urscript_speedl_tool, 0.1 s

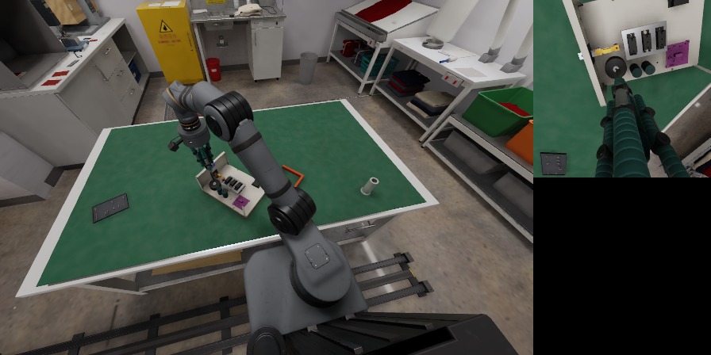R -255 582 508, 2 100 -1, 100 -2 -4, 30. Base. Camera 770, 0 80 60, 100 0 0

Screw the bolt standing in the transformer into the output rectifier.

speedl(in_tool([0.003, 0.089, -0.074, 0.00, 0.00, 0.00]), a=5)
rq_move(253)
set_base([0.000, 0.000, 0.00])
